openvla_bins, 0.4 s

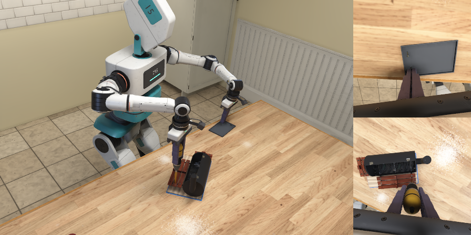R 5 173 1384, -6 83 55, -47 46 -75, 36. L 276 18 1953, -20 76 62, -59 41 -69, 2. Base. Camera 1094, 6 -83 -55

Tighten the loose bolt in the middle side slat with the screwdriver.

134 84 123 128 128 128 52 128 128 128 128 128 128 0 128 128 128
